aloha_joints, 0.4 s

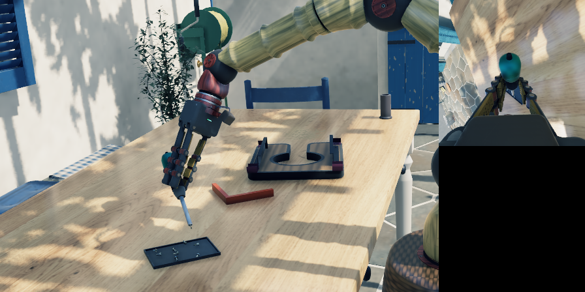R joints 8 -14 65 63 35 58 -2, 643 52 136, 27 45 -85, -32 -79 -52, 30. Torso joints 3. Base. Camera 21 1320 591, 36 -89 -26, -93 -36 -8
[0.139, -0.250, 1.131, 1.099, 0.608, 1.017, -0.028, 0.23, 0.003, 0.000, 0.000, 0.000]

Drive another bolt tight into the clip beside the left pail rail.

[0.307, -0.310, 1.136, 1.100, 0.650, 1.052, -0.313, 0.00, 0.003, 0.000, 0.000, 0.000]
